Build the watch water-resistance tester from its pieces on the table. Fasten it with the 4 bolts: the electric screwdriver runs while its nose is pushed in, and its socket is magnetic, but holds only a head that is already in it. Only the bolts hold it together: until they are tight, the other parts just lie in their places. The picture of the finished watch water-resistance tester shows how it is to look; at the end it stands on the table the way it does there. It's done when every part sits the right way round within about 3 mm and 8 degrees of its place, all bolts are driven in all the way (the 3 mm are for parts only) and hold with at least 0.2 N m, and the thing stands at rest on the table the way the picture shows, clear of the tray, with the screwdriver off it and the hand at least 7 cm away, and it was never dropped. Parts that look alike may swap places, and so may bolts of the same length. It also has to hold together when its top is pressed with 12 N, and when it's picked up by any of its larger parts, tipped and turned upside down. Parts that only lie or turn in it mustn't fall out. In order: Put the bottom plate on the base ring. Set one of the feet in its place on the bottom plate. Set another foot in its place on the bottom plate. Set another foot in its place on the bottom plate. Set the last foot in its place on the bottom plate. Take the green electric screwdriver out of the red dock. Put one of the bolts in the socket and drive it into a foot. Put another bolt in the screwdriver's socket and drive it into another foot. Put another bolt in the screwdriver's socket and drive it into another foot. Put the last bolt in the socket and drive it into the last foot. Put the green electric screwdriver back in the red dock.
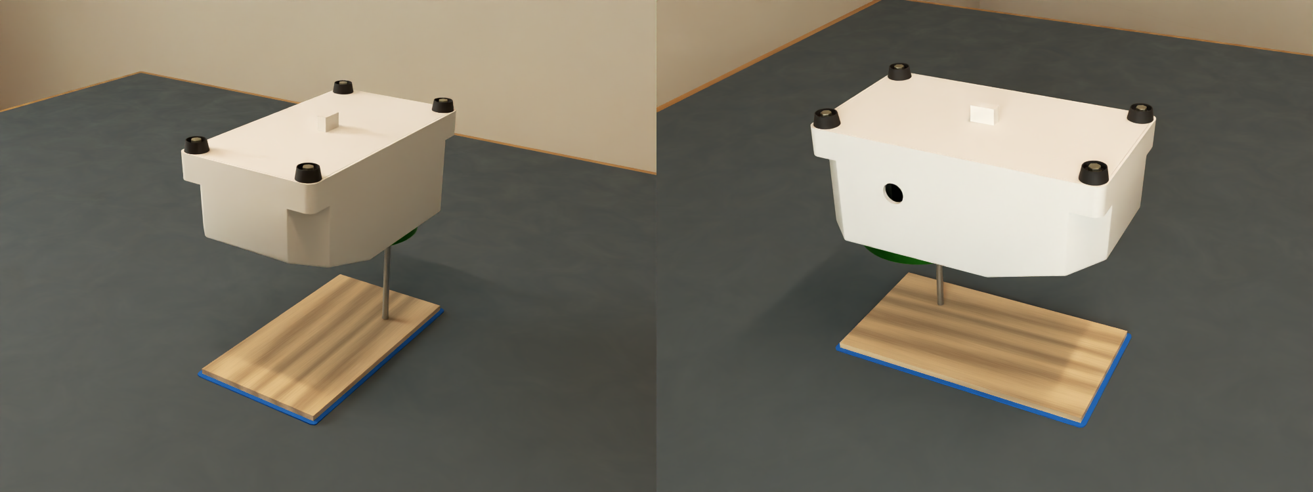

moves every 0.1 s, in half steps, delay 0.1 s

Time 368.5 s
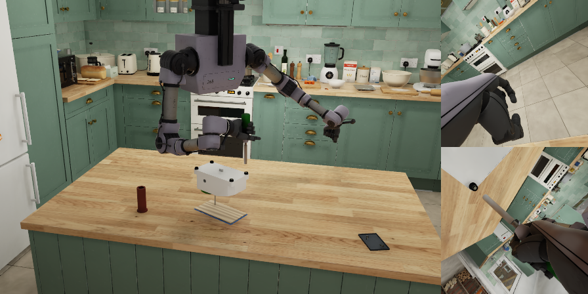C519 R550629654599511495501529596000t533578594i526610621m505537567r489532565l475527566e454649682 L670692822500600500507500400011t515472609i522436610m505457574r489460566l473462559e597612817

R562458436498484504500m501507492r500509488l498510478
R565472434497484502500m501507492r500510488l498510478
R568492428498482501500m501507492r500510488l498510478
R565514428498482501500m501507492r500510488l498510478
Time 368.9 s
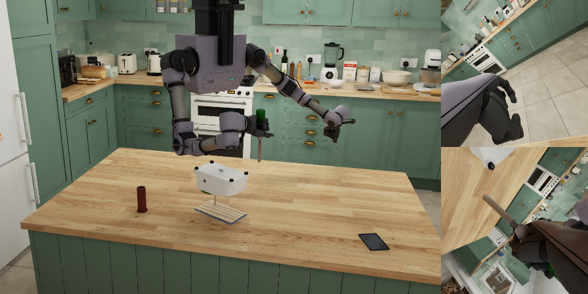C519 R562623642599512506490531595000t533578594i526610622m505537567r489532565l475527566e469645669 L670692822500600500507500400011t515472609i522436610m505457574r489460566l473462559e597612817

R561530432497484502500m501507492r500509488l498510478
R559536439497486502500m501507492r500509488l498510478
R550534448498488504500m501507492r500510488l498510478
R537526463498490504500i500500499m501507492r500510488l498510478
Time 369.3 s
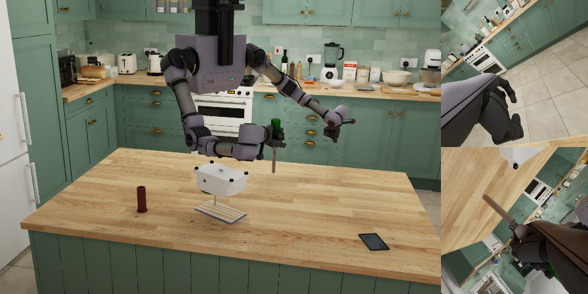C519 R576629628597512520477531592000t533578594i526610622m505537567r489532565l475527566e487632653 L670692822500600500507500400011t515472609i522436610m505457574r489460566l473462559e597612817

R520518480m501507492r500510488l498510478
R507508492m501507492r500510488l498510478
Rm501507492r500510488l498510478
Rm501507492r500510488l498511478
